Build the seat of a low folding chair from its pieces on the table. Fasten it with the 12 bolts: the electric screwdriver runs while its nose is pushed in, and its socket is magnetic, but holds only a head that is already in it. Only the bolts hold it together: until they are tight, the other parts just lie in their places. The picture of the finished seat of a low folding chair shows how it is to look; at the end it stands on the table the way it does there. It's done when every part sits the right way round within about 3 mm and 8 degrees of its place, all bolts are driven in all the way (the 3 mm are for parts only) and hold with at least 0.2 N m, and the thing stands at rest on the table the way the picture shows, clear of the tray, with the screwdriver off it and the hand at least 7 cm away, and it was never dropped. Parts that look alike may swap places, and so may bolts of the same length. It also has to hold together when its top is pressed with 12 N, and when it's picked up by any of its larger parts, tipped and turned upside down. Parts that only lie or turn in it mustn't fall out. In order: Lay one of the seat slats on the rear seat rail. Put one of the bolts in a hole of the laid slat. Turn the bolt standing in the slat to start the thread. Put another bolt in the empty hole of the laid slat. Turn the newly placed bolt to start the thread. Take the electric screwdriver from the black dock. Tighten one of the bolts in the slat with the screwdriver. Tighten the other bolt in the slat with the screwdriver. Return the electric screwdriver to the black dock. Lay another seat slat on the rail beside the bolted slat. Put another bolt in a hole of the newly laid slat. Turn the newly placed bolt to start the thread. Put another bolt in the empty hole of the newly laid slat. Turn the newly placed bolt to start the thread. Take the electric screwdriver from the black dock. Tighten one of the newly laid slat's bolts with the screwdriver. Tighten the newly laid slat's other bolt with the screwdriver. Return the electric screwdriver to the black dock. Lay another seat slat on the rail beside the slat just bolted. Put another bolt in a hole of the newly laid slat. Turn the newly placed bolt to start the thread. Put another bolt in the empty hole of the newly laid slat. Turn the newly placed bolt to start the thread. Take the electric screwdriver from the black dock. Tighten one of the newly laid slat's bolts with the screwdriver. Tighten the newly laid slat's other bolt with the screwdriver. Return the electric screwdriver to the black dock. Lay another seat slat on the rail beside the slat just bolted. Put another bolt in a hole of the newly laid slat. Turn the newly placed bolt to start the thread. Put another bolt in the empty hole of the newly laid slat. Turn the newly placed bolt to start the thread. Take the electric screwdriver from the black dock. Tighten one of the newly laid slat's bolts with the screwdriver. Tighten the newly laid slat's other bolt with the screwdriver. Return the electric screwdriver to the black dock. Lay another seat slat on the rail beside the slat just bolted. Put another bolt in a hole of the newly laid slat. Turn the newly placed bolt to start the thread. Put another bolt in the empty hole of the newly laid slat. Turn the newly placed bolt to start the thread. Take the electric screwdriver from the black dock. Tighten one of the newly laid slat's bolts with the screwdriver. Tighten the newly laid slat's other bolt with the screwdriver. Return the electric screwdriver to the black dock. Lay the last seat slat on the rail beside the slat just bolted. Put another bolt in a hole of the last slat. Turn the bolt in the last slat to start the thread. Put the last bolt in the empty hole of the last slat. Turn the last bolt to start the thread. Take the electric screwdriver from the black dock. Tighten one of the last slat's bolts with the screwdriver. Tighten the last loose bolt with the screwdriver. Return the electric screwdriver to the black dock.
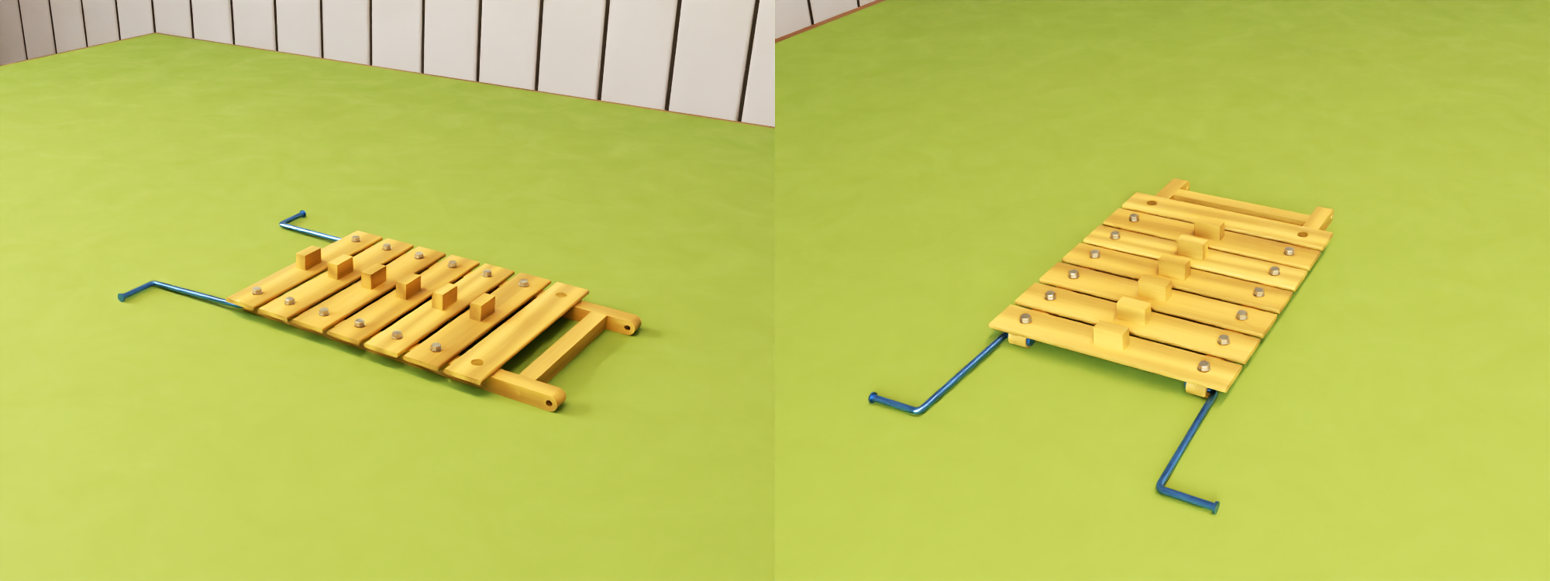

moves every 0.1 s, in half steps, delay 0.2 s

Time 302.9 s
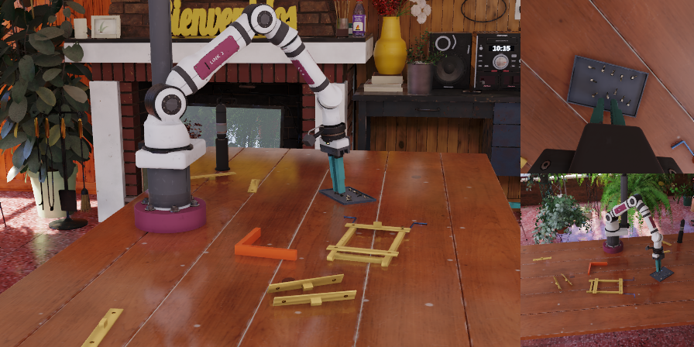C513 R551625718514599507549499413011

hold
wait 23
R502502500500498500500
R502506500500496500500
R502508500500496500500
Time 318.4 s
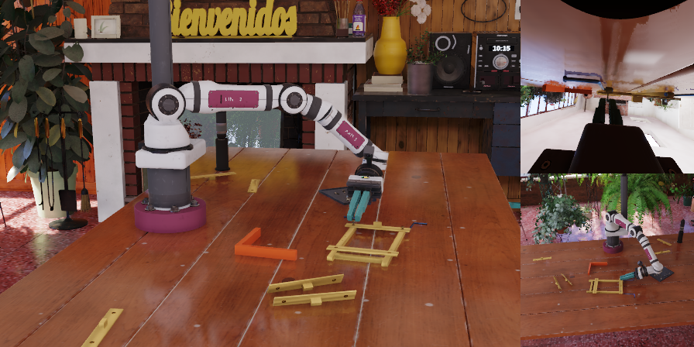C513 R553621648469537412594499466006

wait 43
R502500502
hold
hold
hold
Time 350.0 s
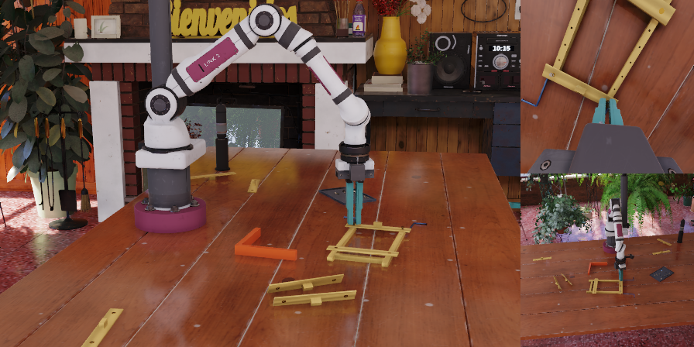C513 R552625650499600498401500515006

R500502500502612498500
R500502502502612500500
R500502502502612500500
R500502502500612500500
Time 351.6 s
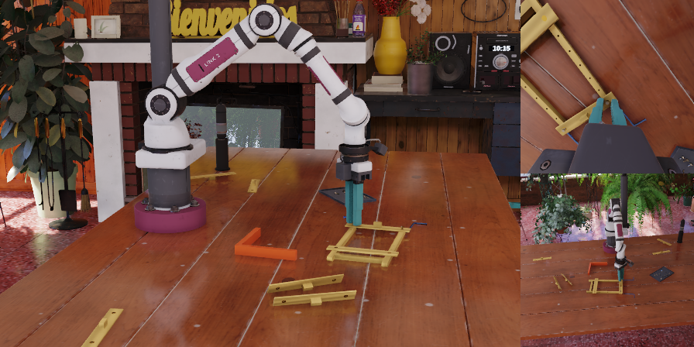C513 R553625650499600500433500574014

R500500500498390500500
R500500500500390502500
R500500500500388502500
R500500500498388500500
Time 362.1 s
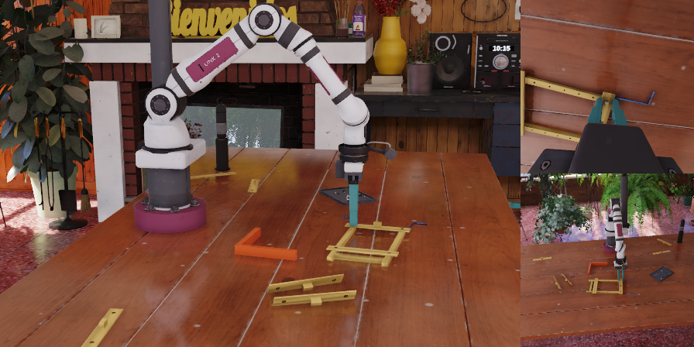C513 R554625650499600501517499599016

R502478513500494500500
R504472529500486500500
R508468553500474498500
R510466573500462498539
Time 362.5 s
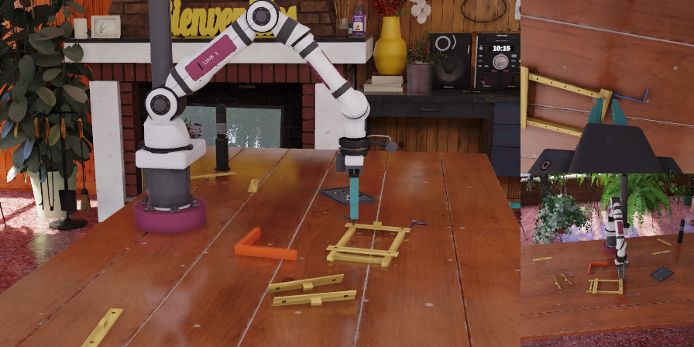C513 R554620653499600501512499599016

R508466591498450498500
R508464604499440496500
R509464608501434496500
R507466609501430496500
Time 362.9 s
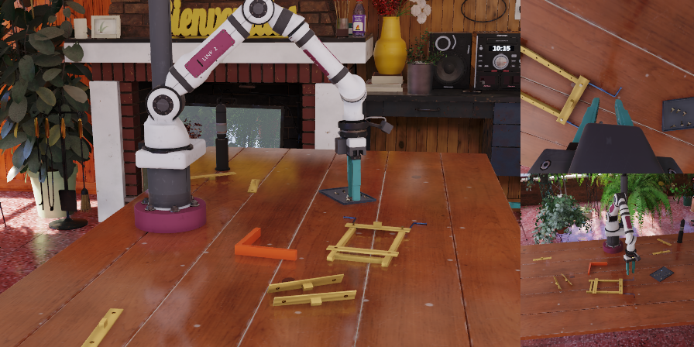C513 R556612671502600499476501597043

R501468608499428496500
R495466609499426496500
R492464611499422496500
R487466608499420496500
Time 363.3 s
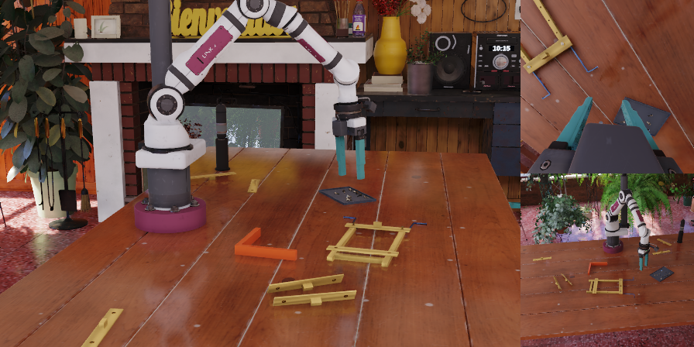C513 R556605695505600499431504572055

R479468604499418496500
R474470603499416494500
R470472600499414494500
R466474599499414494500
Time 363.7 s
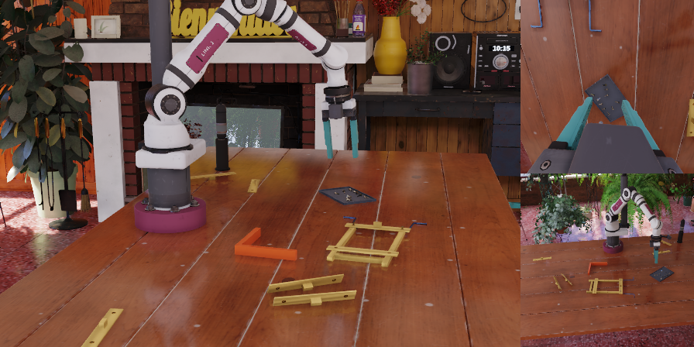C513 R551598717510600501402509520055

R462474600497414493500
R459474602497414493500
R455478603498414491500
R449480604498412491500
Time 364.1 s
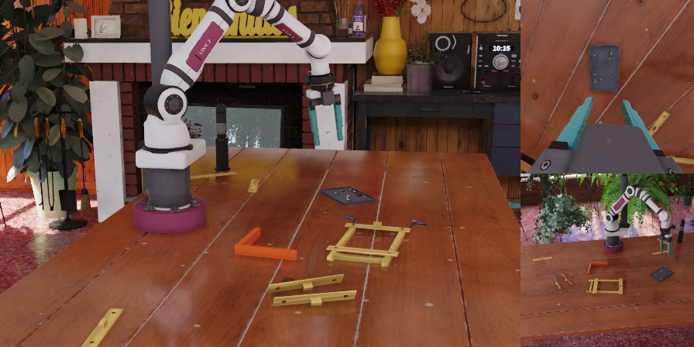C513 R542592738513599505410514458055

R443478601498412491500
R441474594498414491500
R438474588498416489500
R435476583498416489500
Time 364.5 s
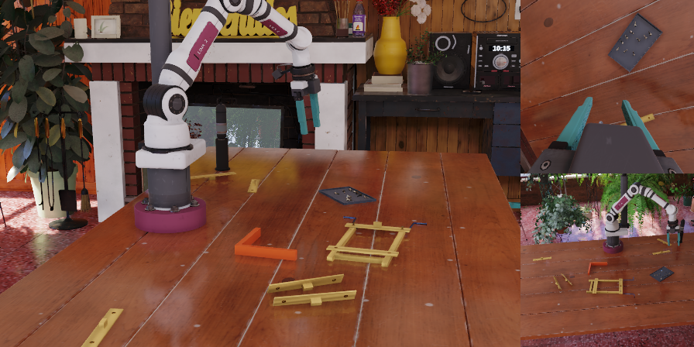C513 R530587758515598511454517413055

R430476584498416489500
R426474583498418487500
R423472583498420487500
R419472580500420488500
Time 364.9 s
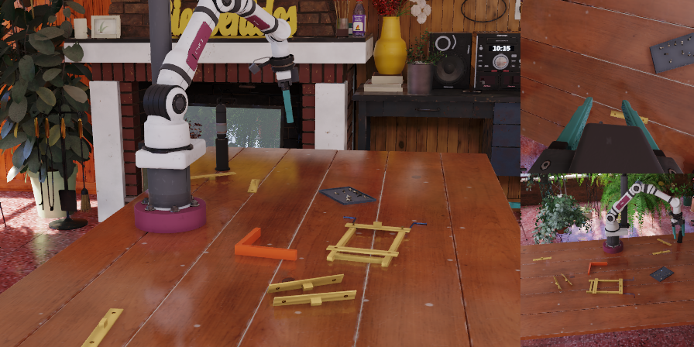C513 R518583773515597517507516401055

R418474575500422488500
R417476571500426488500
R411478570500430488500
R409476570500434488500
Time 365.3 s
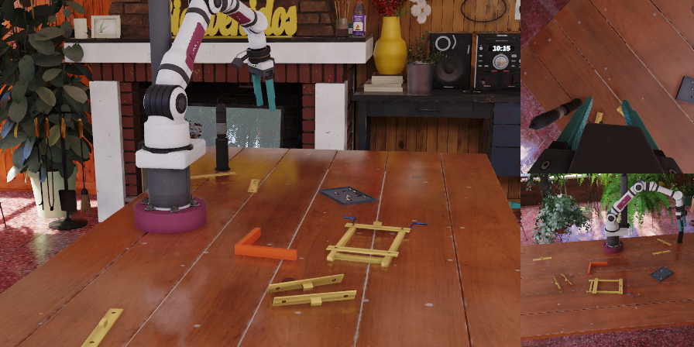C513 R499576790513596524566510425055

R407474567502436488500
R410478562502442490500
R420484552502452492500
R433492540501462494500
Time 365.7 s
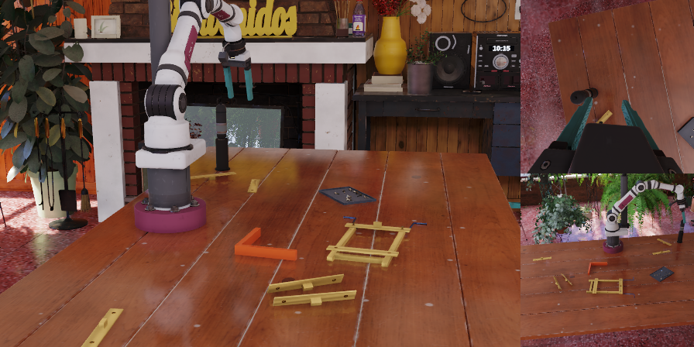C513 R481571804509595529593502463055

R452500527503474496500
R472506517502484498500
R488512508
R498514502
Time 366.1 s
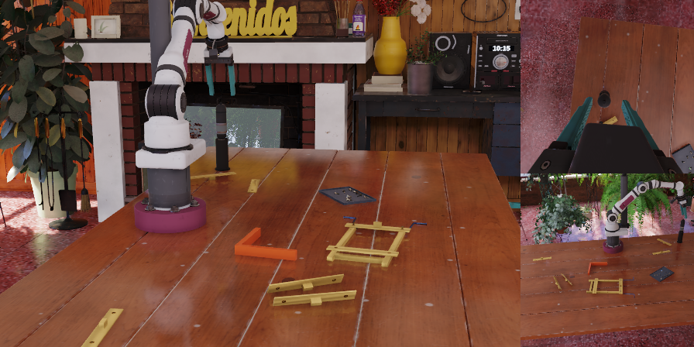C513 R471571810507595531598499481055

R502510500
R502506500
hold
hold
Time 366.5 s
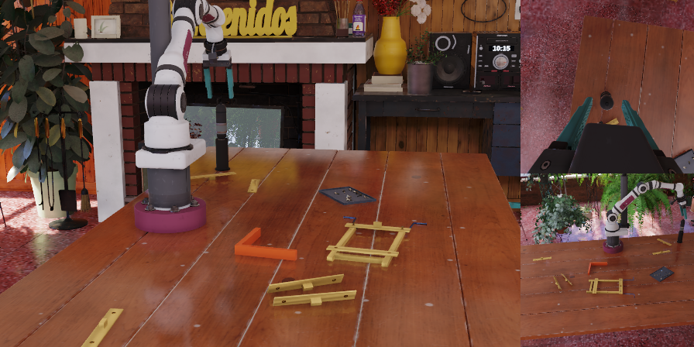C513 R470573811506595532599499483055

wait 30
R500508498
R502518498
R500534498
R498550498
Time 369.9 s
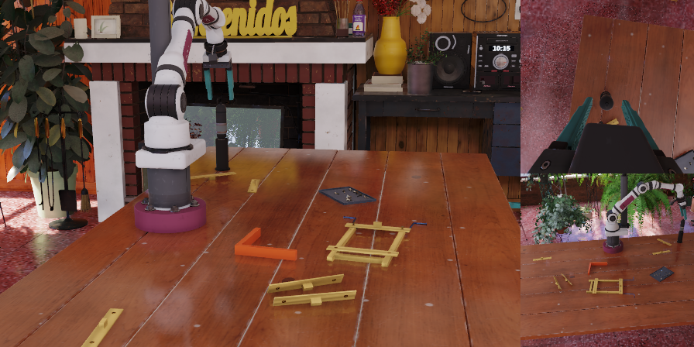C513 R470575810506595532599499483055

R498562500
R498570500
R498562500
R498548500
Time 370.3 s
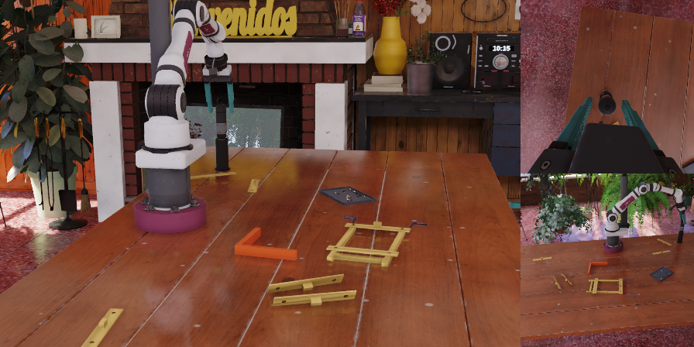C513 R470588810506595532599499483055

R500532500
R500516500
R500506500
hold
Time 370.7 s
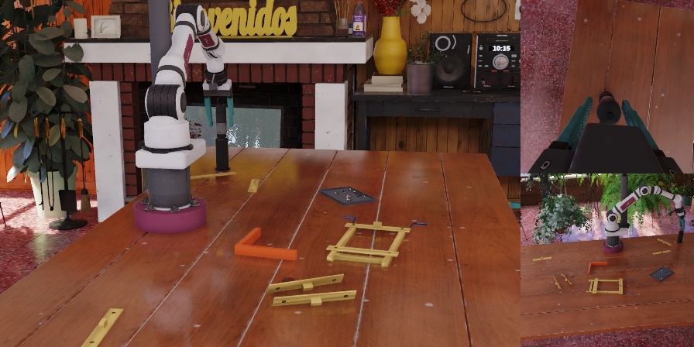C513 R470595810506595532599499483055

hold
R500498500500500500460
R500498500500500500460
R500500500500500500460
hold
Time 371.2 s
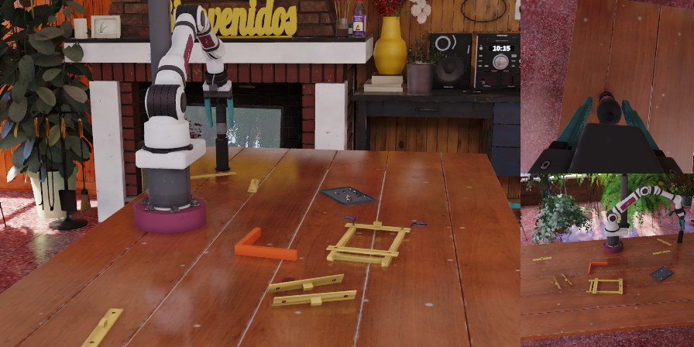C513 R470595810506595532599499483055

R500500500500500500460
hold
hold
hold
hold
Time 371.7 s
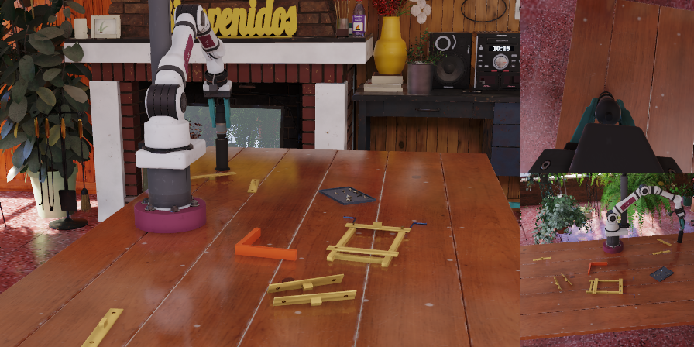C513 R470595810507595532599499483033

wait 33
R498494500
R498484502
R498464502
R500442498
R500428498502500498500
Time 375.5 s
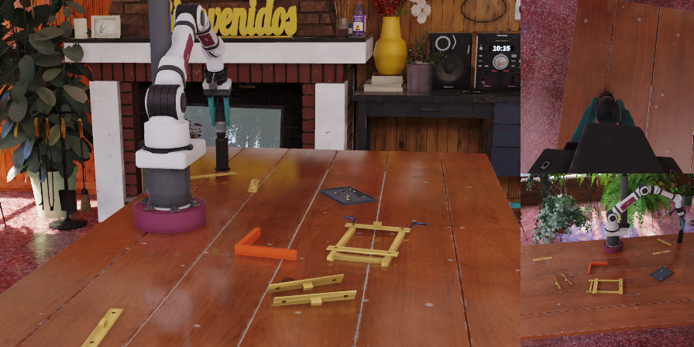C513 R470592810506595532599499483033

R498422500
R500422498
R505426497
R516438493500502500500
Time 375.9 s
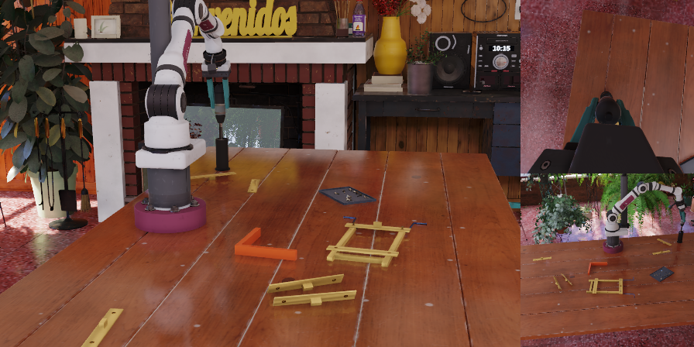C513 R470576810507594533599499483033

R533454488500504500500
R551474479500506500500
R567492470500508498500
R576504464500512498500
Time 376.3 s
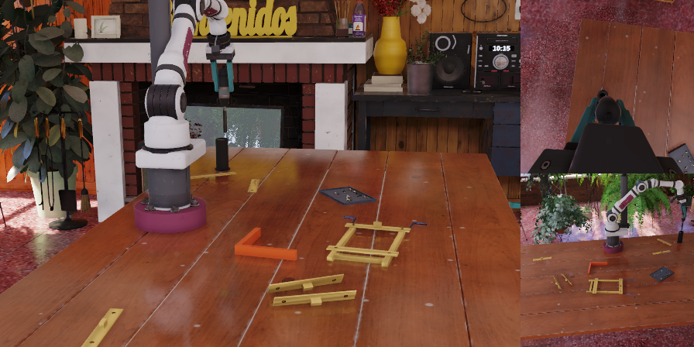C513 R476566807507594532598499481033

R579510463500512500500
R577508462500514500500
R574506457498516500500
R574504454498516500500
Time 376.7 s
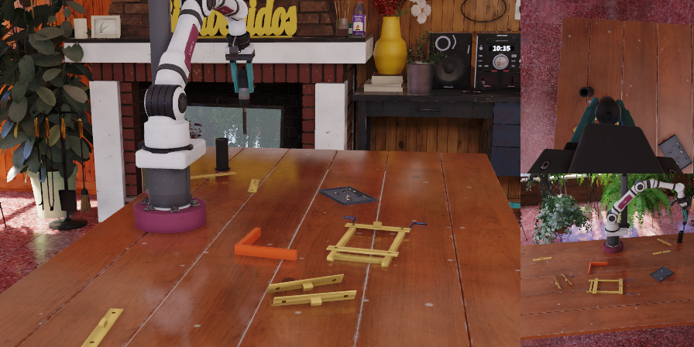C513 R492568799510594532596499472033

R575502450498516498500
R576502446500518498500
R572502445500518500500
R572504445498518500500
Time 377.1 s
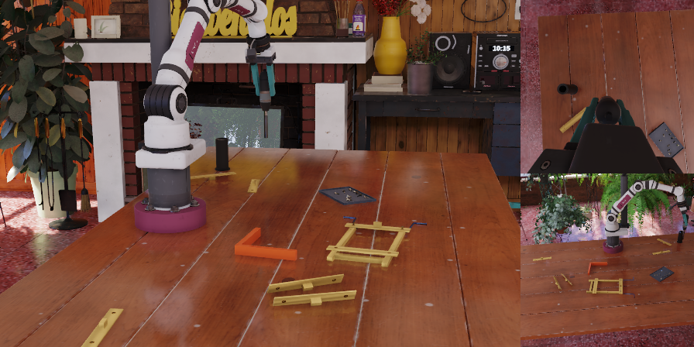C513 R508569789514594531592499461033

R572504443498520500500
R569504442498520500500
R565508441498522498500
R561510439500522498500
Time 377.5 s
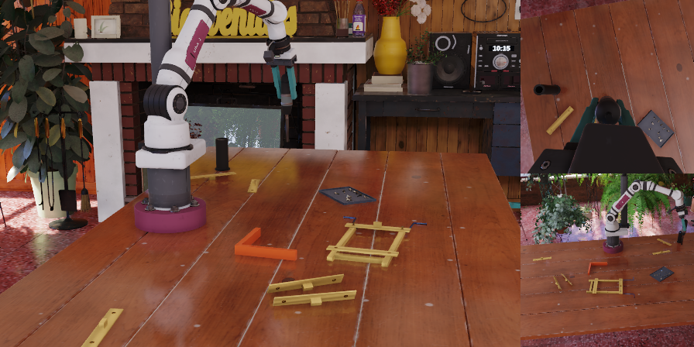C513 R523570776518594528586499448033

R558508434500522500500
R556504432498522500500
R555506427498524500500
R552508425498524500500
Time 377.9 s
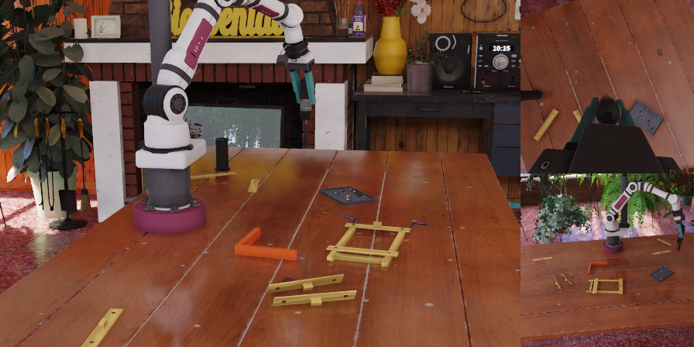C513 R534572764522594526577499437033

R550506420498524500500
R548506422498524500500
R544508423500526500500
R540508422500526498500
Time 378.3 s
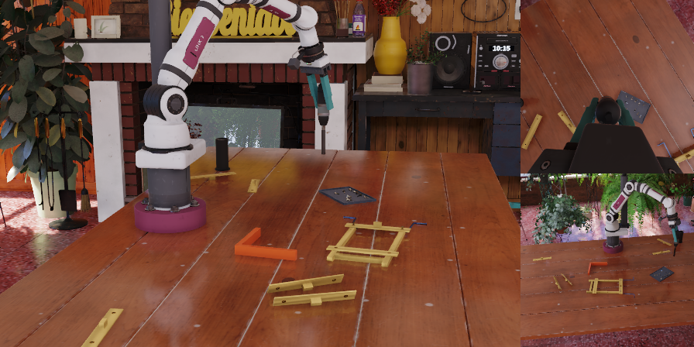C513 R547574746526594520563499423033

R535506417498526498500
R533506417498524500500
R530506418498524502500
R526506420498526500500
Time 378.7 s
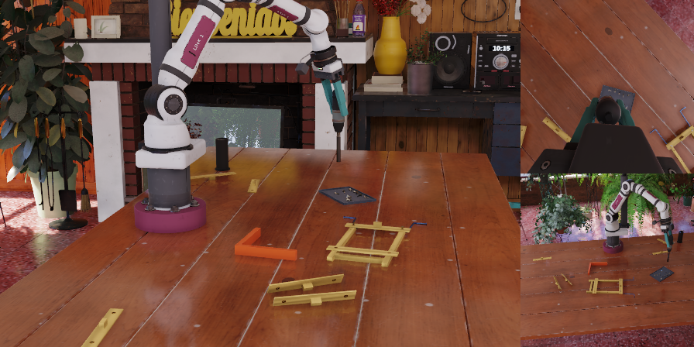C513 R554576729530594515548499412033

R521508416498526500500
R517508412498526500500
R514508411498524500500
R509508412498524500500
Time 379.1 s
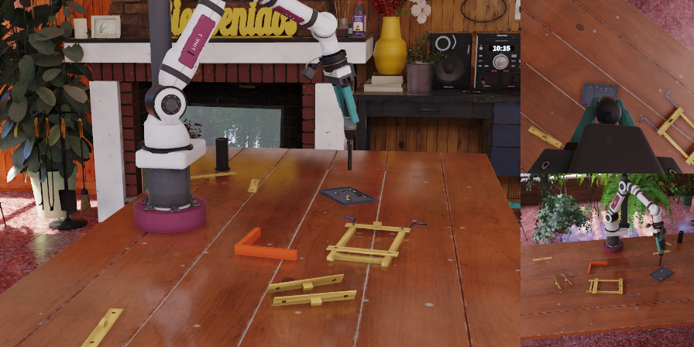C513 R558577713532594510533499406033

R505508413500524500500
R503510413500524500500
R501512413498522500500
R499512410498522502500
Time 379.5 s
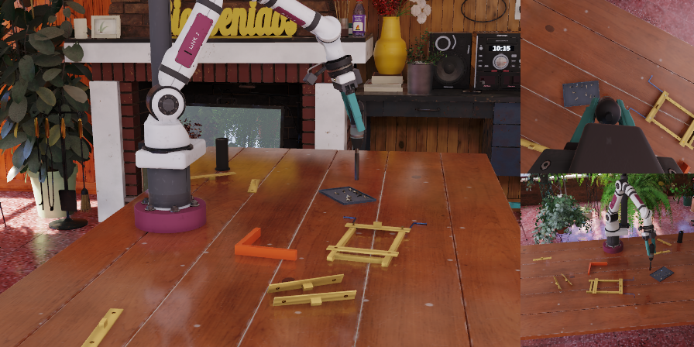C513 R560580695533594505516499401033

R499512410498522502500
R495510411498520500500
R489508412498518500500
R483506411498518500500
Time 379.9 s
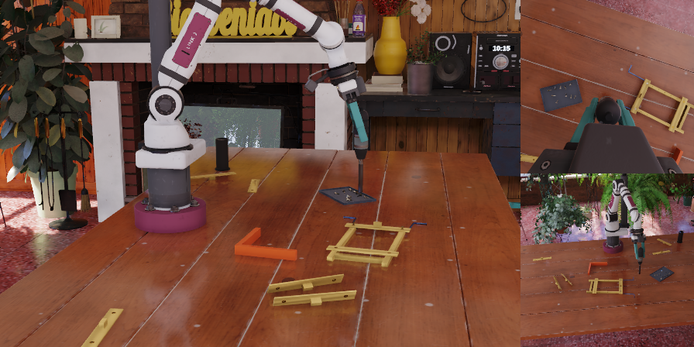C513 R560583673533594499498499400033

R479506412498518500500
R477506418498516500500
R478510435500512502500
R483514452500508502500
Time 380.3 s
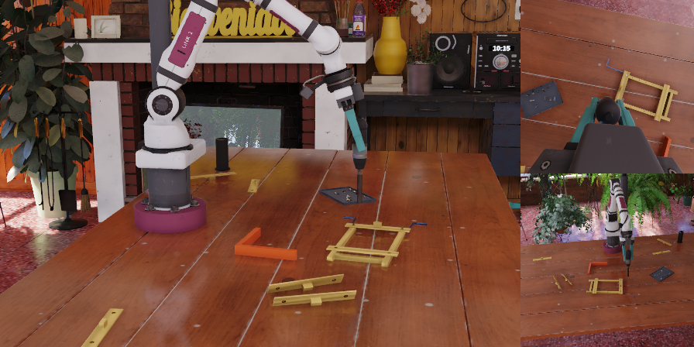C513 R556584657534594495487499401033

R487516473
R492516488498502500500
R496516497
R500512500
